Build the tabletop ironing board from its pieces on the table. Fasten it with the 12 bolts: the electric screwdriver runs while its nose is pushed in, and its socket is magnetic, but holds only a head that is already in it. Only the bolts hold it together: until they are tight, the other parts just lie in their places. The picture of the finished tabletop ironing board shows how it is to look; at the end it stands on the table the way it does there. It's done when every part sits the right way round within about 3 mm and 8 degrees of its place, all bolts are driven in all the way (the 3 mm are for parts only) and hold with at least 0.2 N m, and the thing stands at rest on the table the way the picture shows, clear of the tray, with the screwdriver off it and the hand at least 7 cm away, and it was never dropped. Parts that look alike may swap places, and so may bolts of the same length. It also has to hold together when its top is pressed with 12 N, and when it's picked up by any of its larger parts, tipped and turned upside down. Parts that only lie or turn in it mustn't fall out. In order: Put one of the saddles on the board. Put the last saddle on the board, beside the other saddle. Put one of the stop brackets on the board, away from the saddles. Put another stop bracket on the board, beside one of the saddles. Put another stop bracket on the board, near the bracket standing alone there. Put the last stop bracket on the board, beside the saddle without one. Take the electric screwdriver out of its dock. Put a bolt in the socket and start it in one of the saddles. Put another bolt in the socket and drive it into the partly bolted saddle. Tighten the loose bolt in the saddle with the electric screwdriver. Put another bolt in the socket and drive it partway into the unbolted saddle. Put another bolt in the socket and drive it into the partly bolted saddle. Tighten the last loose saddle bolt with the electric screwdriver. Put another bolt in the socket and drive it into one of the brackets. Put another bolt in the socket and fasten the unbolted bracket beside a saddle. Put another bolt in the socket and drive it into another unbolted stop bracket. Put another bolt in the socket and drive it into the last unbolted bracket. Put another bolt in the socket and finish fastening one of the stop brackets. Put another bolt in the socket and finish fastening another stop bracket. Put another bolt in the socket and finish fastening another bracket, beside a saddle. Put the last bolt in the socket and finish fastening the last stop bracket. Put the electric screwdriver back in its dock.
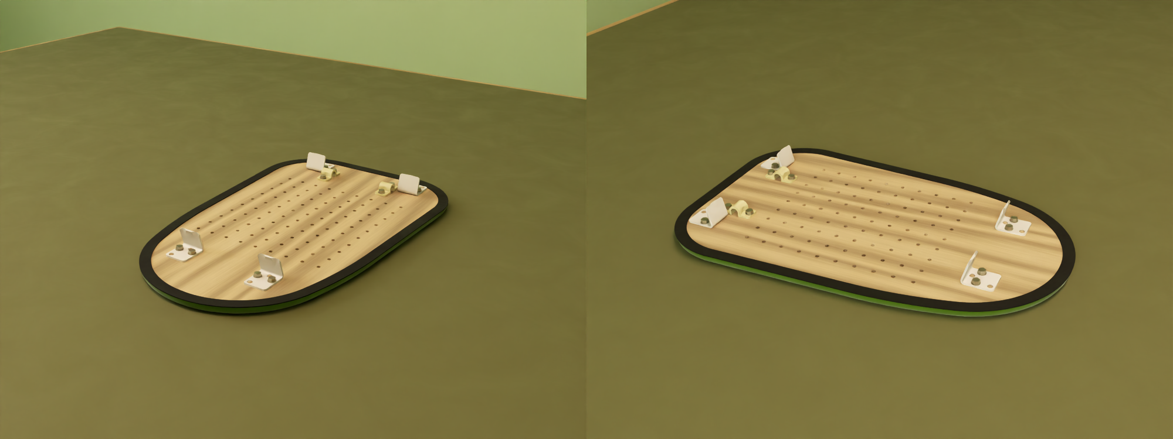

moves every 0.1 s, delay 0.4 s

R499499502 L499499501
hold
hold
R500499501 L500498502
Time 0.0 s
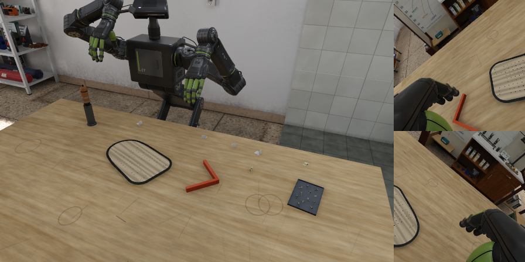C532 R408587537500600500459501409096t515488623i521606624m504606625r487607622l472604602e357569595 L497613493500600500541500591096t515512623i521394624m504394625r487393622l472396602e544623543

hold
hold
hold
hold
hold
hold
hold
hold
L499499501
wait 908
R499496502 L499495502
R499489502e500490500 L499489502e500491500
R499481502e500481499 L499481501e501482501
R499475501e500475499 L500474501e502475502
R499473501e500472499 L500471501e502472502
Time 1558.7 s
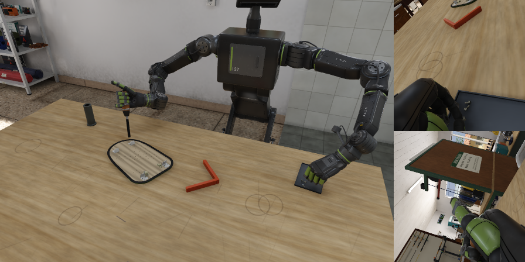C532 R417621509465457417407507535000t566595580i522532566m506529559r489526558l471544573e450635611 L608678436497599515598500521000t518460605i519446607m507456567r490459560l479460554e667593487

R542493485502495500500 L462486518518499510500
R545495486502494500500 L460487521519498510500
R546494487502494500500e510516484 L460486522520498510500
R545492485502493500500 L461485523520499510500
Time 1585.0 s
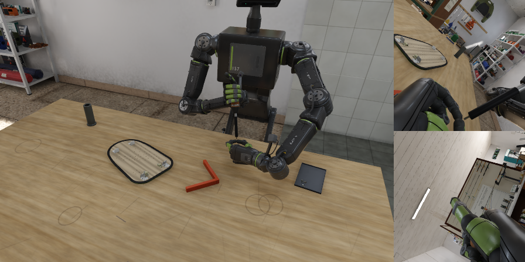C532 R542601480533451419406480474000t565595580i522532566m506529559r489526558l471544573e492661560 L539656473495516599600500505000t518460605i519447607m507456567r490459561l479460554e611614471

hold
hold
hold
hold
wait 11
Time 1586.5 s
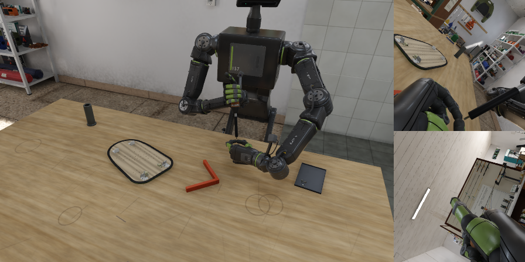C532 R542601480533451419406480474000t565595580i522532566m506529559r489526558l471544573e492661560 L539656473495516599600500505000t518460605i519447607m507456567r490459561l479460554e611614471

hold
hold
hold
hold
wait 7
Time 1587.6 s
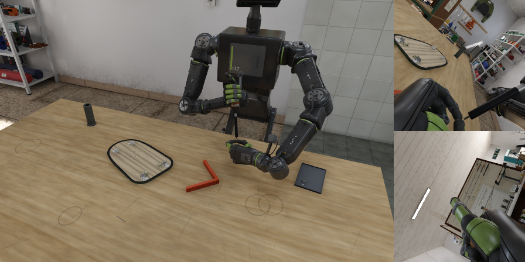C532 R542601480533451419406480474000t565595580i522532566m506529559r489526558l471544573e492661560 L539656473495516599600500505000t518460605i519447607m507456567r490459561l479460554e611614471

hold
hold
hold
hold
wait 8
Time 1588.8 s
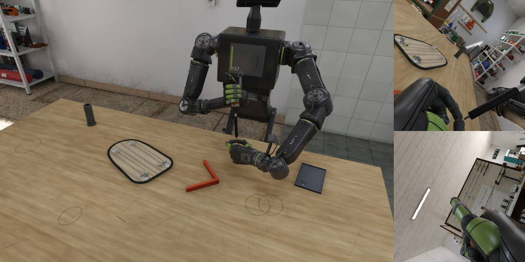C532 R542601480533451419406480474000t565595580i522532566m506529559r489526558l471544573e492661560 L539656473495516599600500505000t518460605i519447607m507456567r490459561l479460554e611614471

hold
hold
hold
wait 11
R499495503 L500500501499501501500m500500501l500500501
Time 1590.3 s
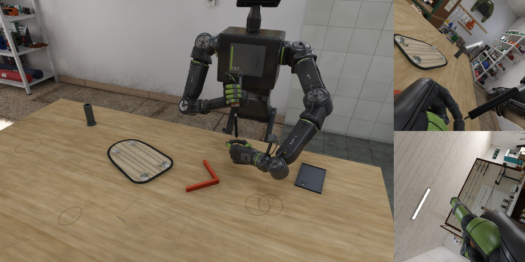C532 R542601480533451419406480474000t565595580i522532566m506529559r489526558l471544573e492661560 L539656473495516599600500505000t518460605i519447607m507456567r490459561l479460554e611614471

R496487507 L502502500496503502500t500502501i500498501m499500502r500500502l500500502
R487484509501502500500 L505502501490507504500t500505501i499494501m499501505r500502503l500501504
R471492508503505499500 L507498503483512507500t500506501i499493501m500500505r500502504l500501504
R457503507504507498500 L509494506478516510500m500501504r500501503
R449508506504508498500e469496522 L509492508475519511500m500500502
R448508506504508498500 L510493508475519510500r500499501
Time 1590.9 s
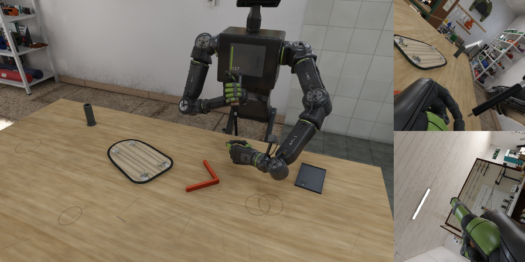C532 R541598482533451419406480474000t565595580i522532566m506529559r489526558l471544573e492661560 L540657473498520598600503501000t518460605i519446607m506456569r490459562l479460556e610614471

R450506505505508498500 L511493508476518510500
R451506504505508498500 L510494508479516509500
R450507505504508498500e473490521 L507495506484512507500
R449509506505508498500 L505496504490507505500
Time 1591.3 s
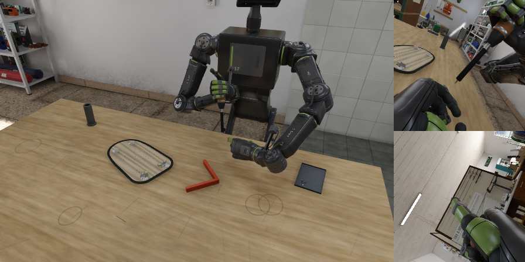C532 R522600484523455414403483483000t565595580i522532566m506529559r489526558l471544573e480660570 L544657475515551585596514474002t518466606i518440608m506457574r490460565l478461559e610604469

R450508507505509498500 L502498502495503502500
R452507506505509498500
R453506504505508498500e478484518 L500499501
R452505504505508498500
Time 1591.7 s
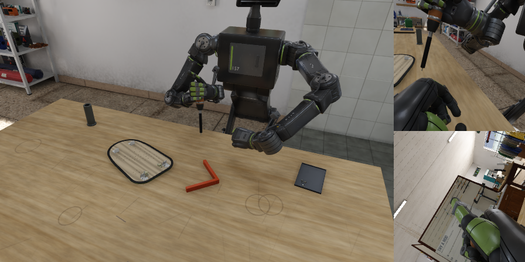C532 R500604486512460409401487493000t565595580i522532566m505529559r489526558l471544573e469656580 L549656476523574563586515451003t518466606i518440608m506457574r490460566l478461559e615596468

R451505505505509498500
R450507506505509498500
R449508506505508498500e482479518
R449508506505508498500
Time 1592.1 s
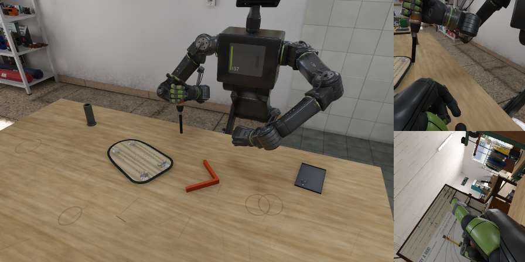C532 R478608489500467406401490503000t565595580i522532566m505529559r489526558l471544573e459649590 L549656476523576561585515449003t518466606i518440608m506457574r490460566l478461559e615596468

R450506505505509498500
R451505505505509498500
R452504506505508498500e488480510
R453506507505508498500
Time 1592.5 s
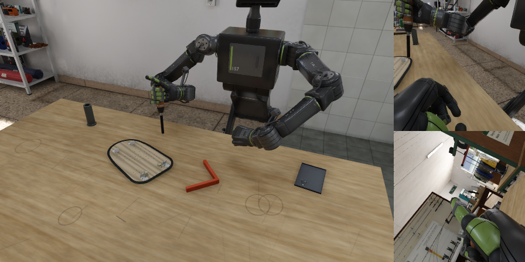C532 R456612492488473404401493515000t565595580i522532566m505529559r489526558l471544573e452641598 L549656476523576561585515450003t518466606i518440608m506457574r490460566l478461559e615596468

R454509506505508498500
R461514504504507498500
R478519503503504499500
R494520502502502499500
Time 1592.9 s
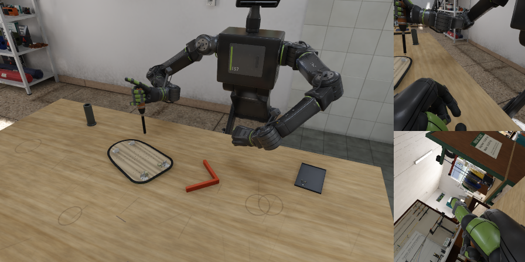C532 R433615494475480405404494526000t565595580i522532566m505529559r489526558l471544573e448633604 L548656476523576561585515450003t518466606i518440608m506457574r490460566l478461559e615596468

R501514501
R502506501
R502502501
R501501501
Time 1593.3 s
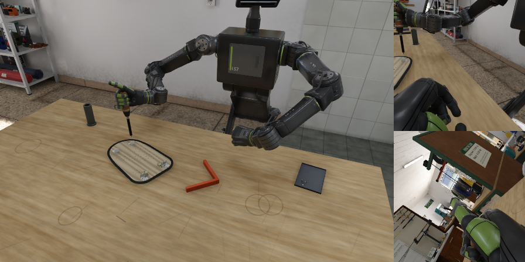C532 R419623496468485407406495533000t565595580i522532566m505529559r489526558l471544573e448632605 L548656476523576561585515450003t518466606i518440608m506457574r490460566l478461559e615596468

R501500500
hold
hold
hold
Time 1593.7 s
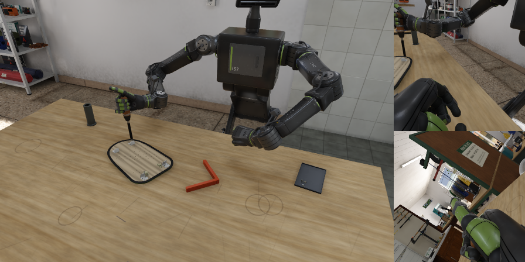C532 R419626497467485407406495534000t565595580i522532566m505529559r489526558l471544573e448633605 L548656476523576561585515450003t518466606i518440608m506457574r490460566l478461559e615596468

hold
hold
hold
hold
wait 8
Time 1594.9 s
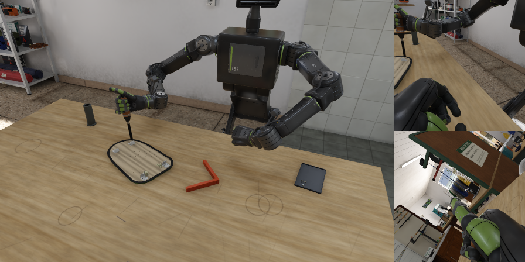C532 R419627496467485407406495534000t565595580i522532566m505529559r489526558l471544573e448634605 L548656476523576561585515450003t518466606i518440608m506457574r490460566l478461559e615596468

hold
hold
hold
hold
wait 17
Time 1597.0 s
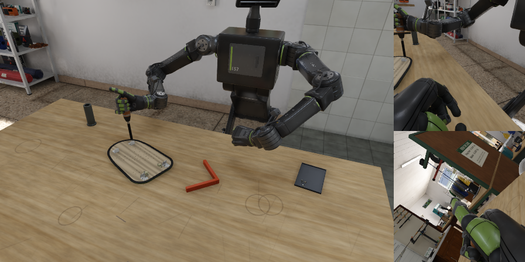C532 R419627496467485407406495534000t565595580i522532566m505529559r489526558l471544573e448634605 L548656476523576561585515450003t518466606i518440608m506457574r490460566l478461559e615596468

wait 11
R502499500
R503500500501500500500
R503502500
R503504501
R502503501
hold
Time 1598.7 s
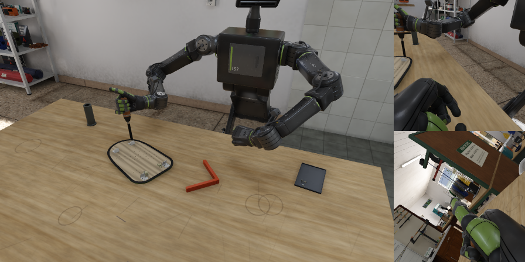C532 R419627496467485407406495534000t565595580i522532566m505529559r489526558l471544573e449634605 L548656476523576561585515450003t518466606i518440608m506457574r490460566l478461559e615596468

hold
hold
hold
hold
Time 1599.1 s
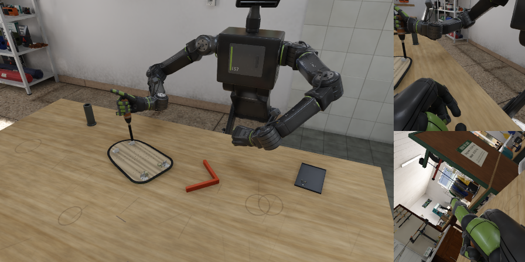C532 R420629496467485407406495534000t565595580i522532566m505529559r489526558l471544573e449635605 L548656476523576561585515450003t518466606i518440608m506457574r490460566l478461559e615596468

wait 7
R501499500
hold
R502499500
hold
hold
hold
hold
hold
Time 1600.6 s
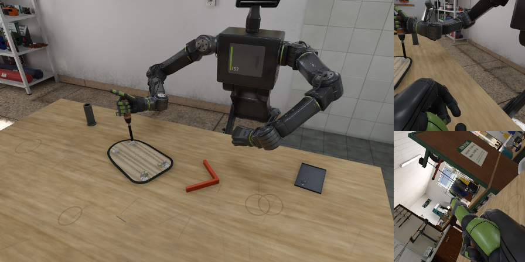C532 R420629496467485407406495534000t565595580i522532566m505529559r489526558l471544573e449635605 L548656476523576561585515450003t518466606i518440608m506457574r490460566l478461559e615596468

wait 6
R501499501e499497499
R502501501
R502501500
hold
hold
R501498501
hold
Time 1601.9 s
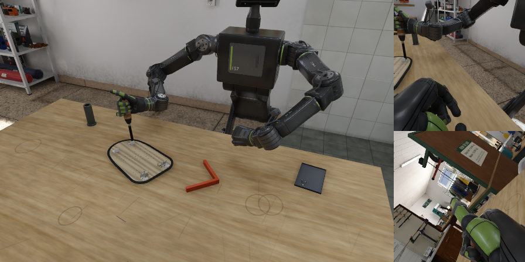C532 R420630496467485407406495534000t565595580i522532566m505529559r489526558l471544573e449635605 L548656476523576561585515450003t518466606i518440608m506457574r490460566l478461559e615596468

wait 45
L502499501500500501500t500501500
R501499501 L504500499496502504500
R501502501500500500500 L506502497491505508500i500499500
R502504501 L509503495485508514500
R502506501499500500500 L513504493479511519500t500501500
